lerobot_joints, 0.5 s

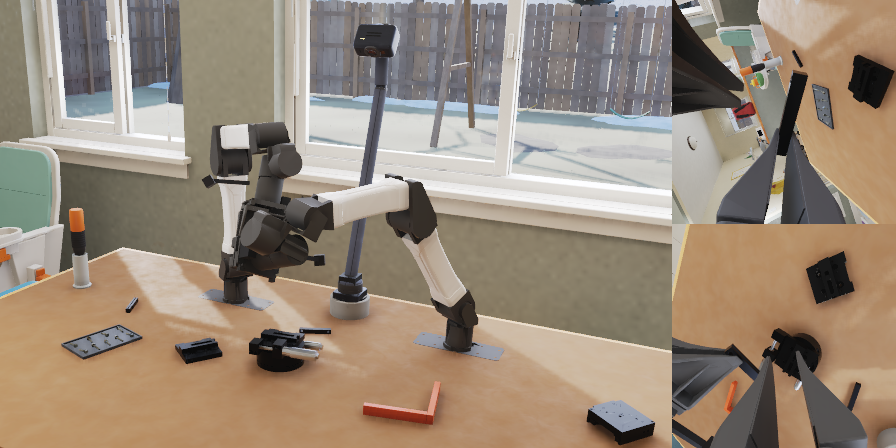R joints 54 -8 88 81 109 -82, 303 -130 257, 45 5 -89, -65 -67 -36, 24. L joints 31 32 62 53 24 9, 361 -68 229, -28 -89 -35, 51 16 -85, 10. Camera 1555 667 728, -87 -40 -28, -42 91 2
{"right_j1.pos": 54.0, "right_j2.pos": -7.8, "right_j3.pos": 87.9, "right_j4.pos": 81.1, "right_j5.pos": 109.3, "right_j6.pos": -81.8, "right_grip.pos": 31, "left_j1.pos": 31.2, "left_j2.pos": 32.5, "left_j3.pos": 62.1, "left_j4.pos": 52.9, "left_j5.pos": 24.2, "left_j6.pos": 9.3, "left_grip.pos": 14}

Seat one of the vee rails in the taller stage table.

{"right_j1.pos": 62.1, "right_j2.pos": -7.8, "right_j3.pos": 88.8, "right_j4.pos": 77.3, "right_j5.pos": 112.1, "right_j6.pos": -93.8, "right_grip.pos": 31, "left_j1.pos": 31.3, "left_j2.pos": 32.5, "left_j3.pos": 61.9, "left_j4.pos": 52.9, "left_j5.pos": 24.2, "left_j6.pos": 9.4, "left_grip.pos": 0}
